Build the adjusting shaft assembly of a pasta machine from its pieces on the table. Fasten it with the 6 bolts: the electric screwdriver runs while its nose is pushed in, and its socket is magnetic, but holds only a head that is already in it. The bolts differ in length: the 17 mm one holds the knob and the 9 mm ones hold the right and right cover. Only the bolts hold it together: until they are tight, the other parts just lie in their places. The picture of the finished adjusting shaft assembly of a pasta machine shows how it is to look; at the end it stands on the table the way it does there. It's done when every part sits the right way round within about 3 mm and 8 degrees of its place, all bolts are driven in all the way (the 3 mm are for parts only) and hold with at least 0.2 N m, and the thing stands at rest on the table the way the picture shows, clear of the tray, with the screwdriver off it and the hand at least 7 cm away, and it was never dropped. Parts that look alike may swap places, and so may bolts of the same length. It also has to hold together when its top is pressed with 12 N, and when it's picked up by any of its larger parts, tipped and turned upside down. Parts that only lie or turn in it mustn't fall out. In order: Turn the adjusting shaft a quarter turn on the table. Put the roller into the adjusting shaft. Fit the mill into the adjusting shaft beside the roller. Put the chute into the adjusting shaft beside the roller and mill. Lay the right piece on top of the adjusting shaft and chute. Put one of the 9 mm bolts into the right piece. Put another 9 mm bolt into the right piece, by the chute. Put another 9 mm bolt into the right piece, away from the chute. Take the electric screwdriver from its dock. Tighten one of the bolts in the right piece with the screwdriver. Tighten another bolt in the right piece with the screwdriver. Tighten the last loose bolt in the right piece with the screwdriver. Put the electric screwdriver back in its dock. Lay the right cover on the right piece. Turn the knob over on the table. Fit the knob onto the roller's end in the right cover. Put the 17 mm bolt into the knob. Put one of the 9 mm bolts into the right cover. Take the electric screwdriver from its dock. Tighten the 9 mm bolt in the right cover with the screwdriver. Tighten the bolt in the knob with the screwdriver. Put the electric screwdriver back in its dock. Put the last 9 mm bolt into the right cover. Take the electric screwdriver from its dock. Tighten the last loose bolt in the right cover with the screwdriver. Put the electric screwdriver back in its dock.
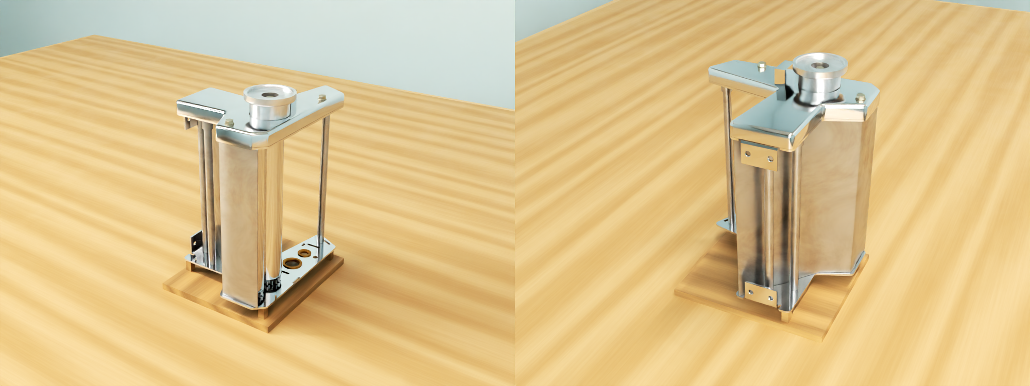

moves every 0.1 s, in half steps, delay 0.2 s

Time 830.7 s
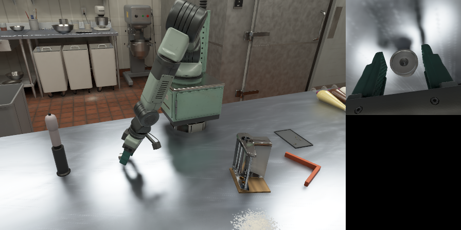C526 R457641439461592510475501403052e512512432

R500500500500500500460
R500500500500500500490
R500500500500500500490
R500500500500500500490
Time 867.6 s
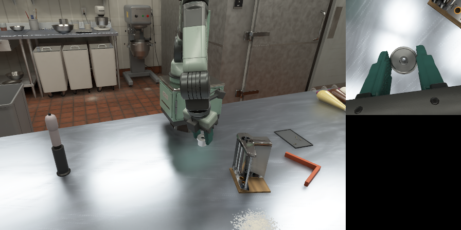C526 R531601415519592535577509436038e517486448

R590464489492472496500
R583464490492474496500e530490514
R577466492492476496500
R563472497493482498500
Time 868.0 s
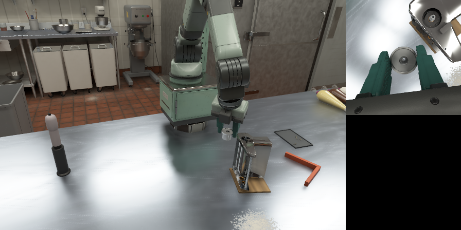C526 R550593412513594533589504454038e527483452

R546480498494488500500
R526490499496492498500
R513496500499496498500
R504498499
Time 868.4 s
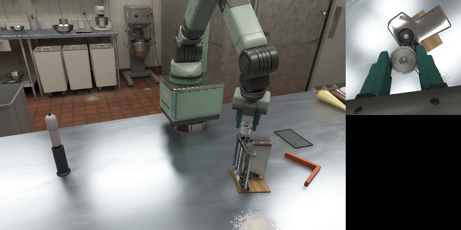C526 R562588411510595529594501465038e532482454

hold
hold
hold
hold
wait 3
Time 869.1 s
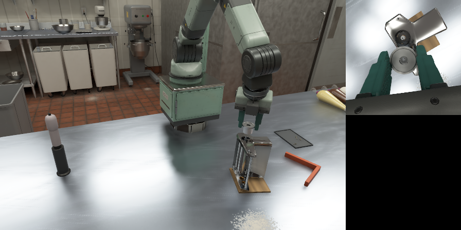C526 R563587411511595529594500466038e533482454

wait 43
R501500502
R504504507
R506508516
R508514522
R509520523
R507522520
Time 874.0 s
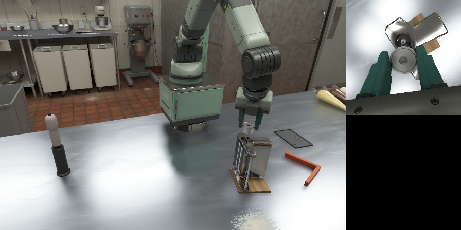C526 R564589414511595529594500466038e533481455

R506522516
R503516510
R501510502
hold
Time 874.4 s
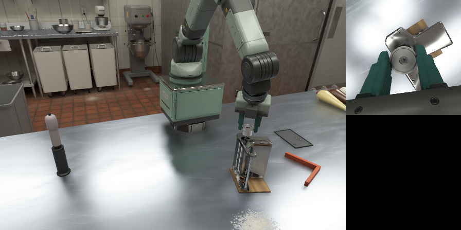C526 R565593418511595530594500466038e534482455

R500502500
hold
hold
hold
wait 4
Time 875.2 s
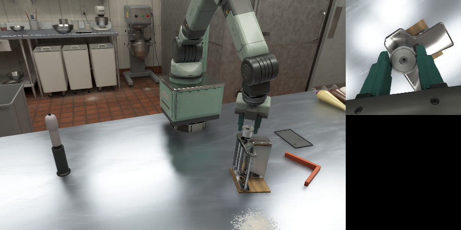C526 R565594418511595529594500466038e534482454

R500504500
R499508498
R498510501
R500510500
R500508500
R500506500
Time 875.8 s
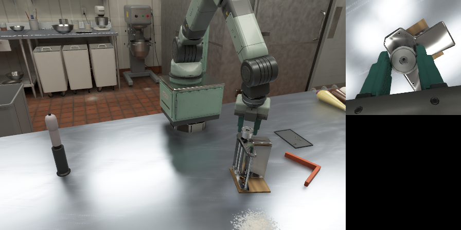C526 R565596418511595529594500466038e534483454

R501504502
R501504502
R500504500
R500504500
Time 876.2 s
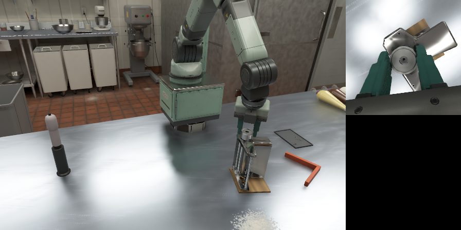C526 R565597418511595529594500466038e535483453

R500506500
R500500500
hold
hold
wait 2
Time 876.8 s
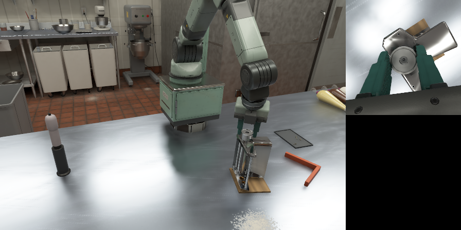C526 R565598418511595529594500466038e535484453

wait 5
R500500500500498500500
R500500500500492500500
R502502499500492500500
hold
R501502502500504500500
R501502502500512500500
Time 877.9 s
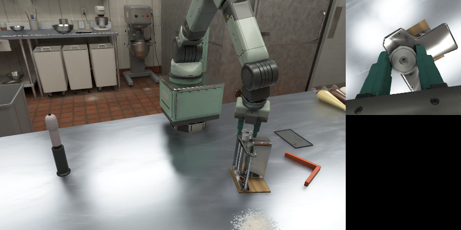C526 R565598418509595530595500470038e535484453

R500502503500514500500
R498502501500510500500
R497502500500504500500
R499502498500496500500
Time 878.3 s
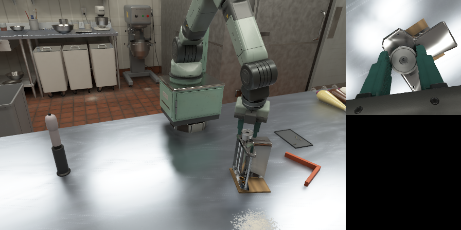C526 R566598418511595529593500464038e535484453

R499500498500490500500
R502500499500486500500
R502502499500488500500
R503502500500496500500
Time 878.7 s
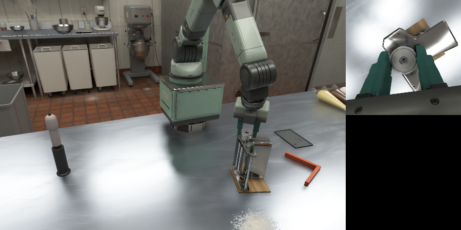C526 R565598418511595529594500465038e535484453

R503502500499506498500
R501502502499512498500
R501500502500514500500
R501500502500510500500
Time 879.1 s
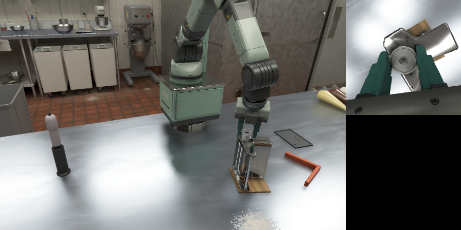C526 R565598418509595530595501469038e535484453

R500502500
R500502500502496499500
R500502500502492499500
R500500500500494500500
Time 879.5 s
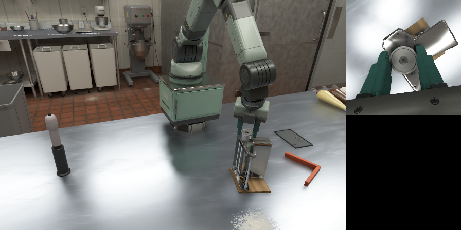C526 R565598418511595528593500462038e535483453

hold
hold
hold
Re518500506
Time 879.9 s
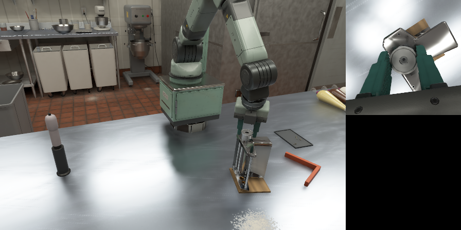C526 R565598418510595529594500466038e535484453

hold
hold
hold
R503502500500496500500
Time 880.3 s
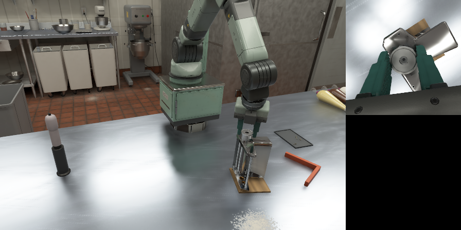C526 R565598418510595529594500466038e537484454

R503502500500492500500
hold
R501502502
R500502500500504500500
